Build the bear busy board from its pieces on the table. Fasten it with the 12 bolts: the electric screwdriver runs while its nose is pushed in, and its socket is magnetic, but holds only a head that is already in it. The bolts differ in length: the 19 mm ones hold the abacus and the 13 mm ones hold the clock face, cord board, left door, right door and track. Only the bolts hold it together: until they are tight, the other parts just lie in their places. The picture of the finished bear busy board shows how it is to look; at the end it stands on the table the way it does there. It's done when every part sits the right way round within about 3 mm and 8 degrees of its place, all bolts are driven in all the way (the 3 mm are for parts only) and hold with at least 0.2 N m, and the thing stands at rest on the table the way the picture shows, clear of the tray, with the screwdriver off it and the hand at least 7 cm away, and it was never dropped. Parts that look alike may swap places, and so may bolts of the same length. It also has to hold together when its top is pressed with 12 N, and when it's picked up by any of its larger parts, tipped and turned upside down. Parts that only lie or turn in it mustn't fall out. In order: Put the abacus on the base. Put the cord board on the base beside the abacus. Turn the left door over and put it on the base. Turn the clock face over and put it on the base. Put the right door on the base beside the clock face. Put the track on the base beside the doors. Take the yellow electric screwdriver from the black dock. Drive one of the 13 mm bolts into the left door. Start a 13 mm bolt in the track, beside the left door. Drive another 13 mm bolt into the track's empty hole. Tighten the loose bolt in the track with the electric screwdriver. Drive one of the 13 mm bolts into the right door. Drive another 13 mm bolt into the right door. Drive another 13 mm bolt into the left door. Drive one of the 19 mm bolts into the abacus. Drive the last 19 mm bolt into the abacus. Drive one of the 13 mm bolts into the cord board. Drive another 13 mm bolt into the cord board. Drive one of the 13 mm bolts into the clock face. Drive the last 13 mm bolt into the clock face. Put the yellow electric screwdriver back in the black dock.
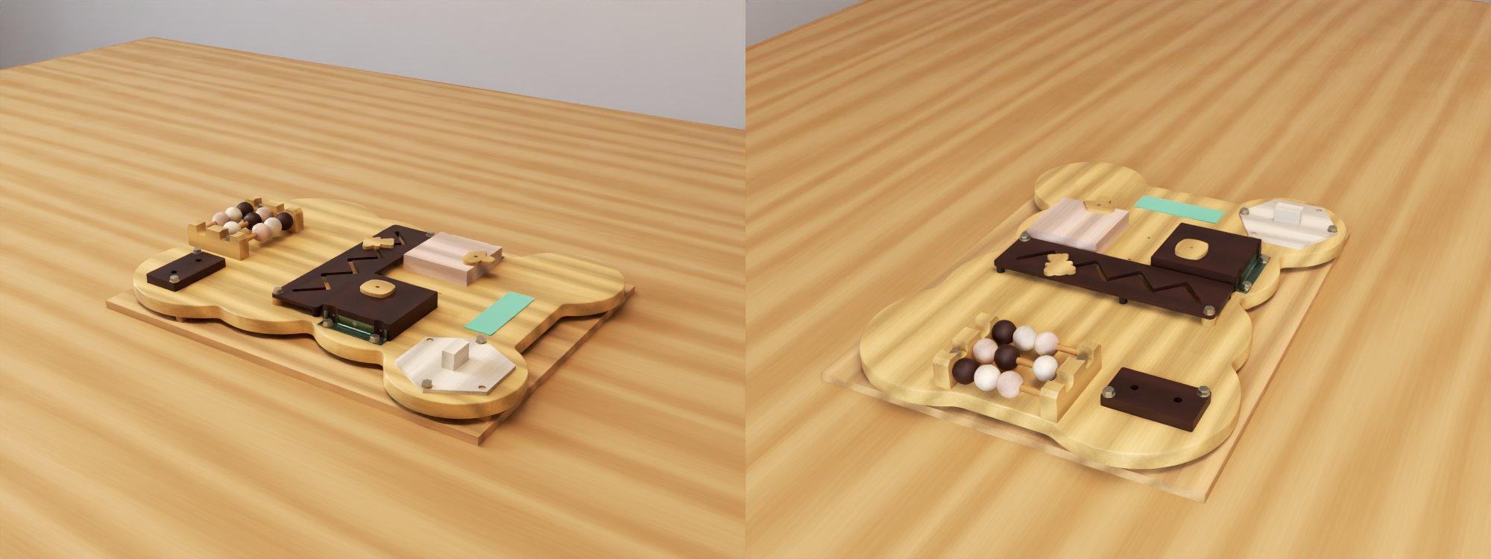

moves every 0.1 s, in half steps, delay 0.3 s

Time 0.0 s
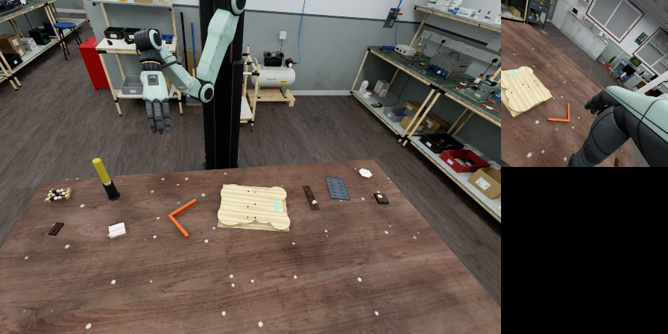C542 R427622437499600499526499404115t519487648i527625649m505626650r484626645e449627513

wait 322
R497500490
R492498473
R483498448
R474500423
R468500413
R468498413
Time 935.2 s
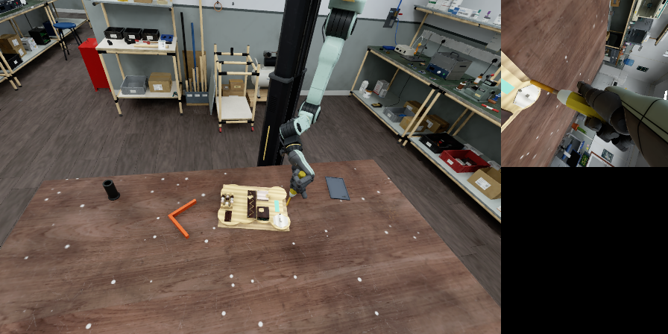C542 R553662387454542421589523460000t581614595i528541585m507539570r484538559e589647516

R583516527520472516500
R582514525519472514500
R584518524519472514500
R586522523521472513500
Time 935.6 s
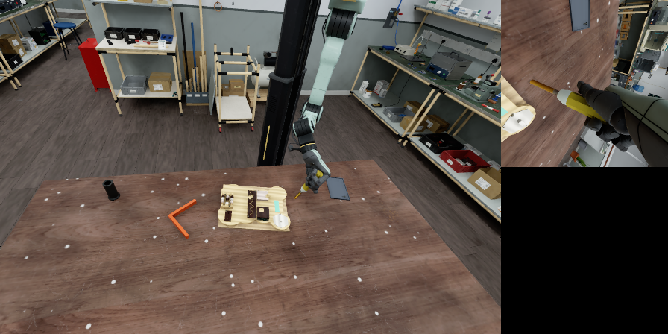C542 R572666393465548419591539484000t581614595i528541585m507539570r484538559e594648518

R586524523522472515500
R587524525520474516500
R587526525519474514500
R587526525521472513500
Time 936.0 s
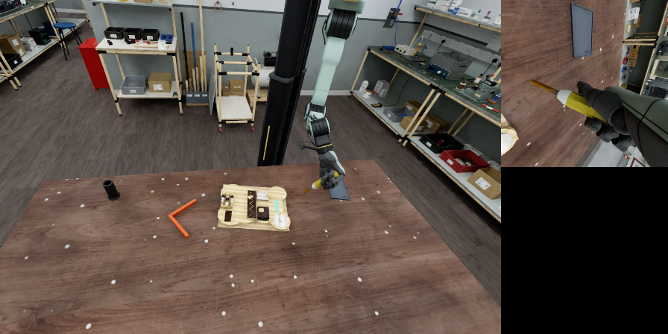C542 R591671398476555420586550509000t581614595i528541585m507539570r484538559e598648517

R587526525522472515500
R586528523520474516500
R585528522519474514500
R584528524521472513500
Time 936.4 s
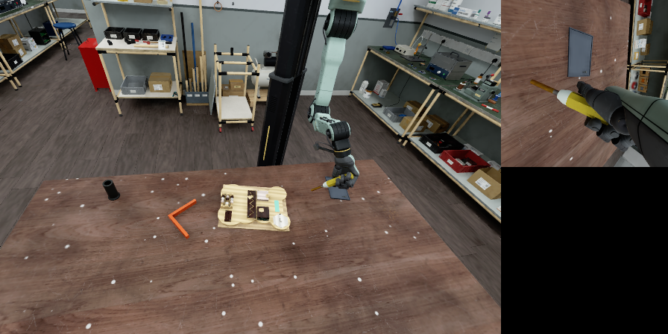C542 R611677404485564425575557533000t581614595i528541585m507539570r484538559e603647514

R585526522522472515500
R584528520520474516500
R582526521519474514500
R582526521521474513500
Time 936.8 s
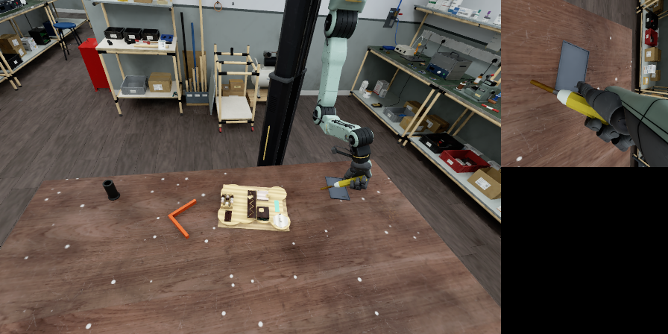C542 R630684409491573432558559556000t581614595i528541585m507539570r484538559e610645509

R585524522520472516500
R588524523520472516500
R587524521520474516500
R586526519519474514500
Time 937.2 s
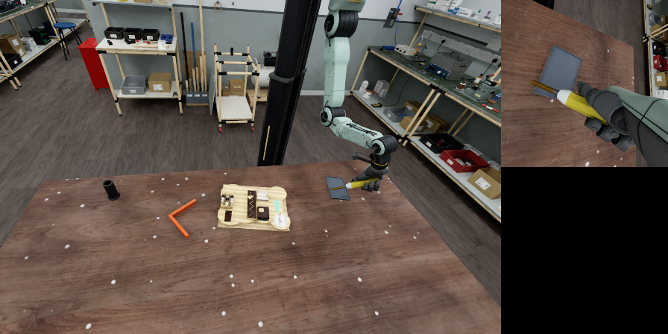C542 R649692413494581442538556574000t581614595i528541585m507539570r484538559e620641501

R573526517517478511500
R555526513514484508500
R532528508507490505500
R512530505
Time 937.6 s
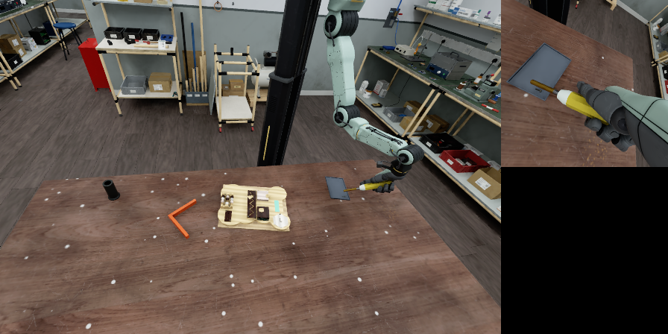C542 R668698418494588453515547587000t581614595i528541585m507539570r484538559e633632492

R501520502
R498506501502500499500
hold
hold
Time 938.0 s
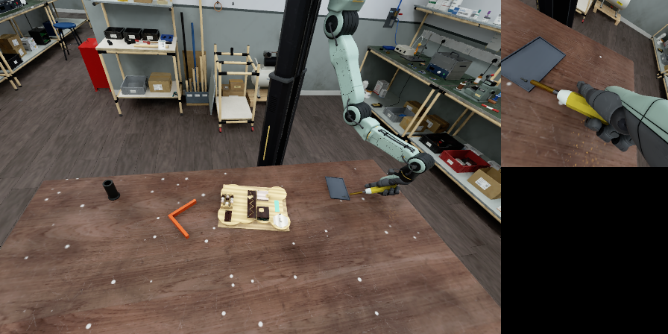C542 R674705420494590457508544590000t581614595i528541585m507539570r484538559e637629490

hold
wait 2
R500498500499500503500
hold
hold
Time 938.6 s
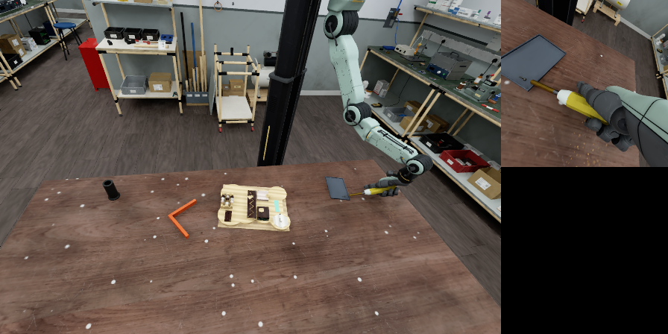C542 R674706420494590457508543590000t581614595i528541585m507539570r484538559e637629489

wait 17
R499500503501498502500
R496502505501496502500
R493504504
R490506503500498500500
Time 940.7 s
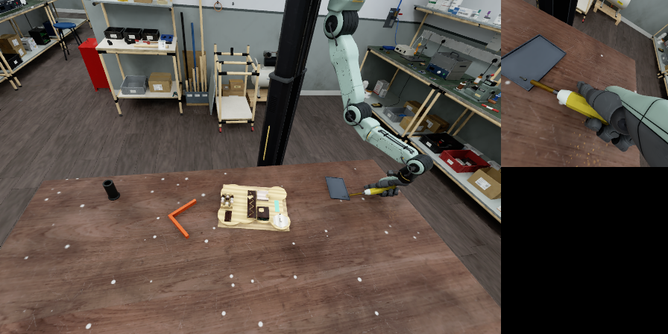C542 R674706420493590456507544589000t581614595i528541585m507539570r484538559e637629489

R489506501
R489506501
R492504502
R496504500
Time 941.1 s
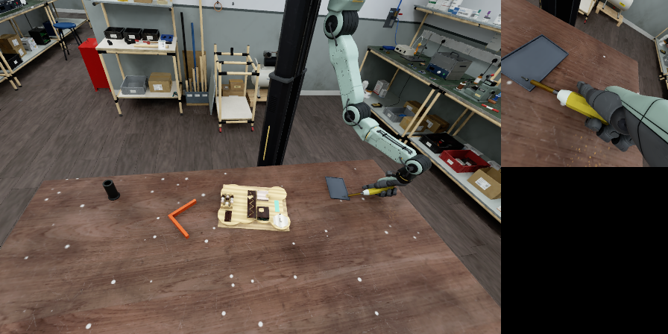C542 R673707420494590456505544590000t581614595i528541585m507539570r484538559e636630491

R496502500
R496500500
R494500501
R493500499
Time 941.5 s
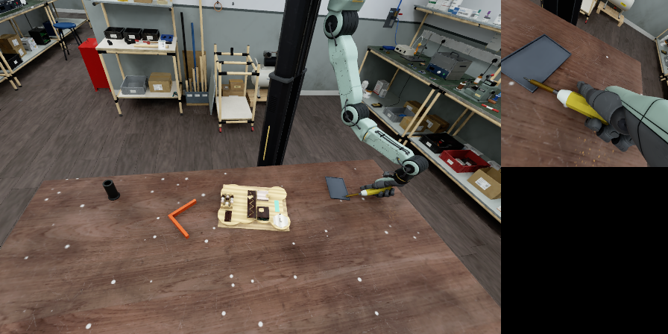C542 R671709420494590456505544590000t581614595i528541585m507539570r484538559e635631491

R493498499
R497498499
hold
hold
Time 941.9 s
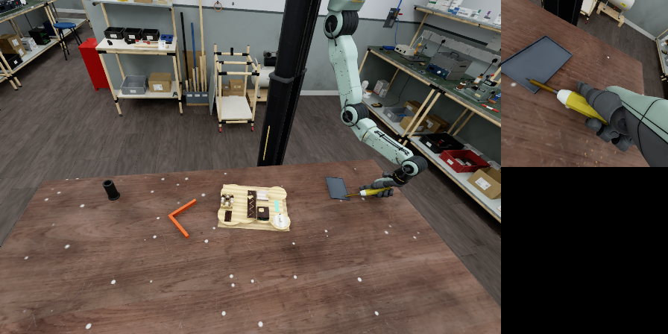C542 R670709420494590456505544590000t581614595i528541585m507539570r484538559e634631491

hold
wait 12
R497500499
R495500498
R493498499502502499500
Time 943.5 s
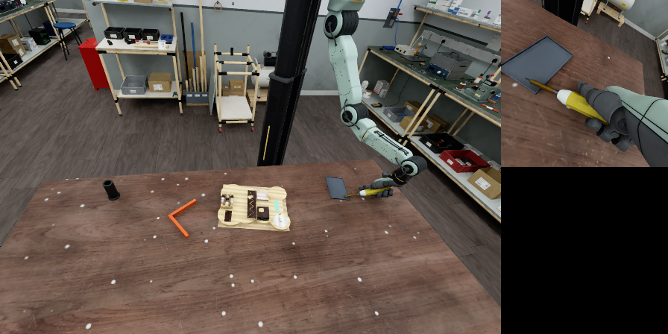C542 R670709420494590456505544590000t581614595i528541585m507539570r484538559e634631491

R490498499
R487498498
R486500499500502500500
R483500498
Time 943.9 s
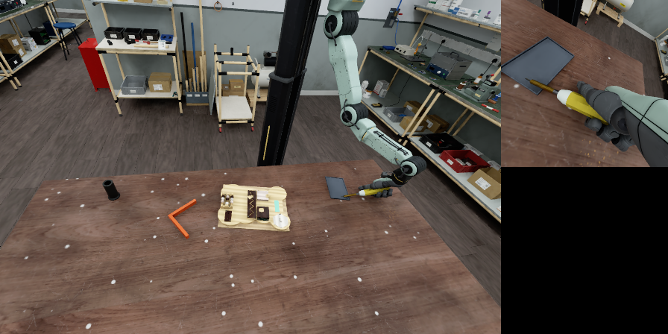C542 R668709420493590457506543590000t581614595i528541585m507539570r484538559e634631491

R480498497
R480498497500502500500
R480500497
R480500497500502500500
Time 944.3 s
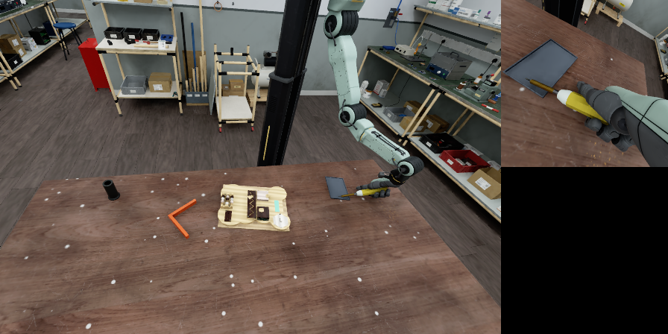C542 R664709419493590457507544590000t581614595i528541585m507539570r484538559e632632491

R480498497
R483498498
R487498501
R489498504
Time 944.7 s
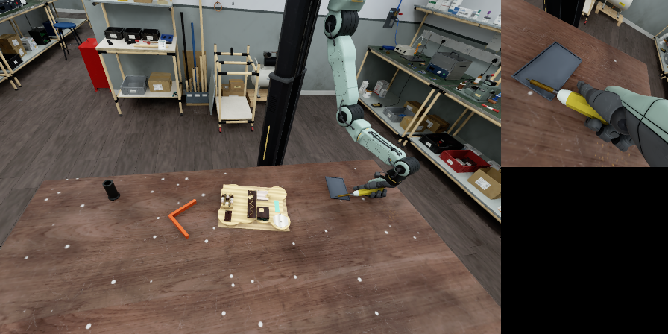C542 R660709419492590457508544590000t581614595i528541585m507539570r484538559e629633492

R489498506500498500500
R491498505
R493500504500498500500
R495500503
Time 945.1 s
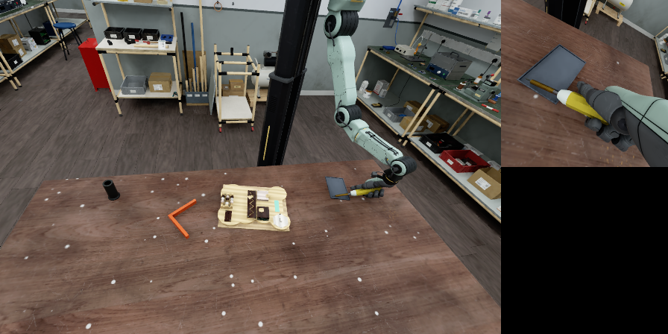C542 R657709419493590457507544590000t581614595i528541585m507539570r484538559e628635493

R496498500
hold
hold
hold
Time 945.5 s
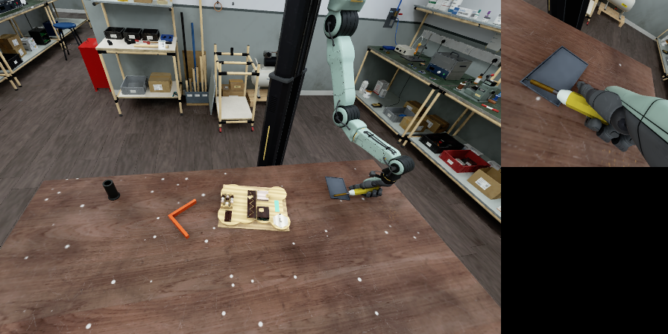C542 R656709420493590456506544590000t581614595i528541585m507539570r484538559e627635494

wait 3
R499498498502502499500
R499498494502504499500
R500498491500506500500
R500496496
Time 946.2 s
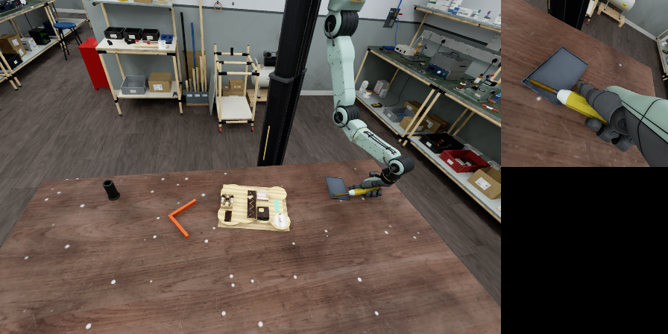C542 R656709420493590457507544590000t581614595i528541585m507539570r484538559e627635494

R498494501
R498494501
hold
hold
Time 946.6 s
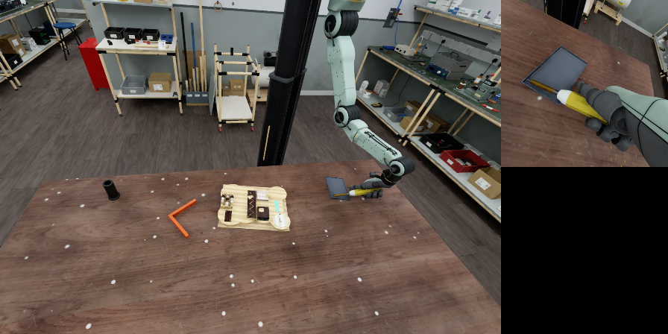C542 R655708418491590457510544589000t581614595i528541585m507539570r484538559e627635493

hold
R501500502
R501502502
R504500503
R507496501
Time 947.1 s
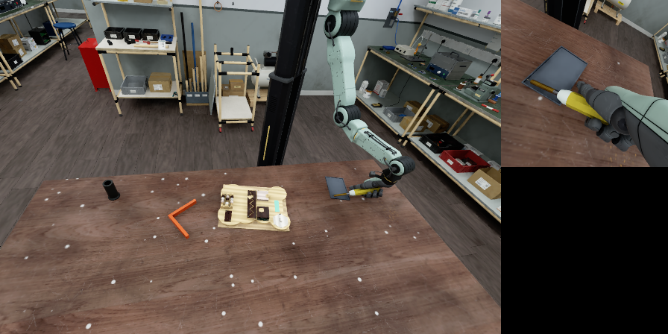C542 R655708418492590457510544589000t581614595i528541585m507539570r484538559e627635493

R509494500
R509490500
R510486501
R512486500
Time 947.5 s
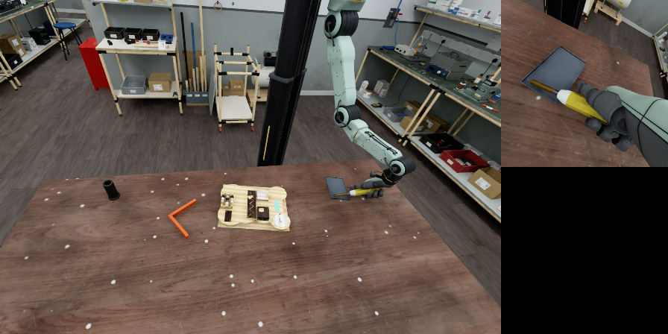C542 R657708418492590457509544589000t581614595i528541585m507539570r484538559e628634492

R512490500
R511494499
hold
hold
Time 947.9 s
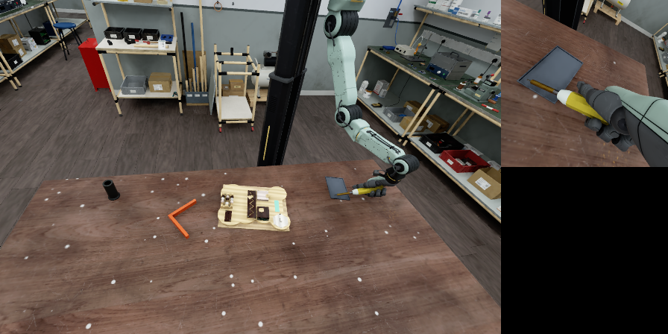C542 R659706418492590457510544589000t581614595i528541585m507539570r484538559e629634492

hold
hold
hold
hold
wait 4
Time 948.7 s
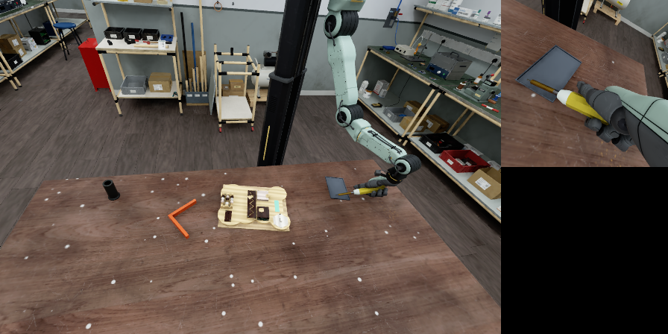C542 R660705418492590457510544589000t581614595i528541585m507539570r484538559e629633492

hold
hold
hold
hold
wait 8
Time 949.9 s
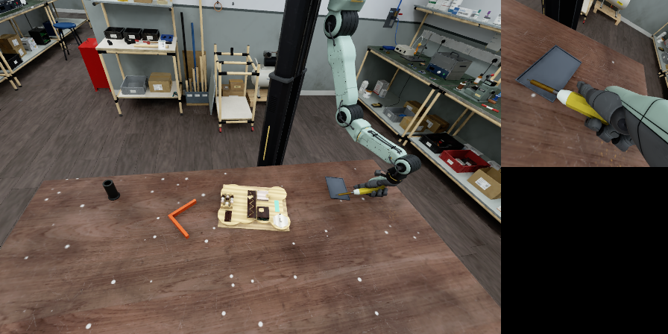C542 R660705418492590457510544589000t581614595i528541585m507539570r484538559e629633492

hold
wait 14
R501494502
R498478501
R490462499499502498500
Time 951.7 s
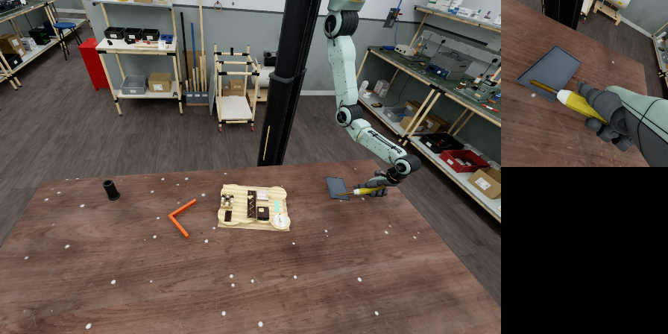C542 R660705418492590457510544589000t581614595i528541585m507539570r484538559e629633492

R463454486494510489500
R436454476489518483500
R421454473487520480500
R416454471486522478500
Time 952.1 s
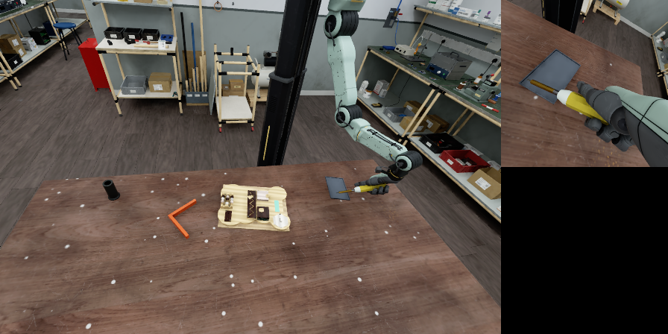C542 R657698417494589455514546588000t581614595i528541585m507539570r484538559e626635493

R417454470485524476500
R418452467483524477500
R415452467484522479500
R414454465484522479500
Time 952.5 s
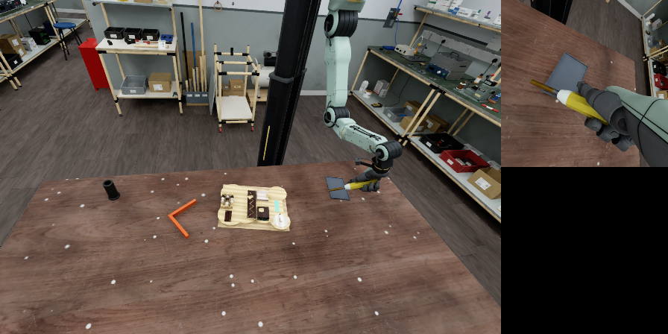C542 R639688410500584445537550578000t581614595i528541585m507539570r484538559e614640498

R413456466484524479500
R414454468483524477500
R416452468483524477500
R416452468484524479500
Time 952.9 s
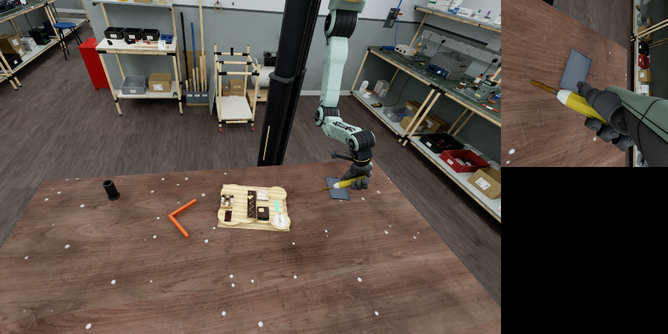C542 R620677402504576435559551562000t581614595i528541585m507539570r484538559e603641500

R415452469486522478500
R416452468485522476500
R418454467483524477500
R419458469484524479500
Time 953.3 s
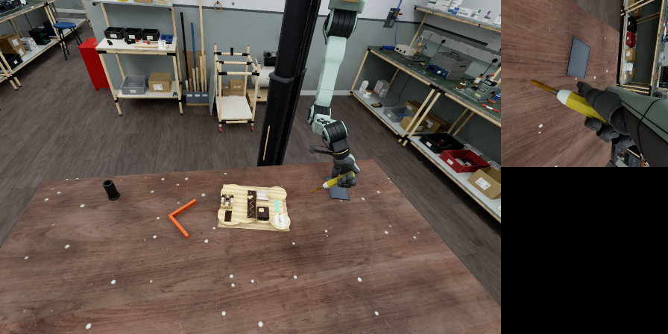C542 R601666394504566425578545544000t581614595i528541585m507539570r484538559e594641500

R419466465485524481500
R418476458485524481500
R417490452484526484500
R416500448485528485500
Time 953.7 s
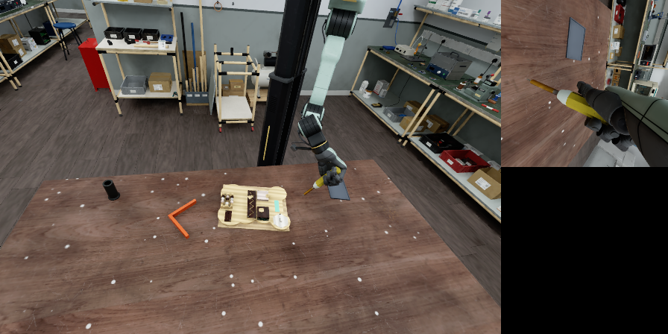C542 R582657386500556417591535523000t581614595i528541585m507539570r484538559e585639499

R416506451485528485500
R414506451485528485500
R414506451488526486500
R422508454488524486500
